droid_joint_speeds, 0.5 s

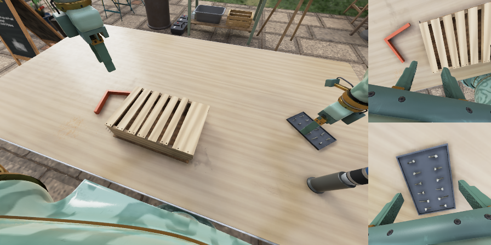R joints 97 51 -91 76 -123 98 -46, 599 -369 36, 0 -1 -100, 67 -75 0, 110. L joints 147 66 -115 114 -109 119 -25, 451 330 246, -1 0 -100, -50 -86 1, 49. Torso joints 201. Base. Head 18 57. Camera 196 22 460, 52 17 -84, 31 -95 0

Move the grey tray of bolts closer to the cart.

[-0.08, -0.03, 0.01, -0.06, 0.01, -0.09, 0.01, 0.00, 0.00, 0.00, 0.00, 0.00, 0.00, 0.00, 0.00, 0.56, 0.000, 0.000, 0.000, 0.000, 0.00, 0.00]
